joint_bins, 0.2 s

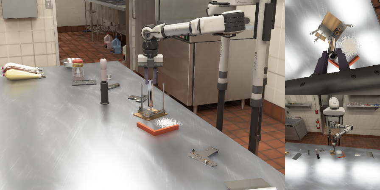R joints -71 99 96 122 84 80 -119, 640 67 177, -1 -2 -100, -93 37 0, 24. Torso joints 687. Base. Camera 1271 1648 648, -33 -89 -30, -94 35 -1

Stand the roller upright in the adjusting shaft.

128 127 130 128 130 127 131 32 128 128 128 128
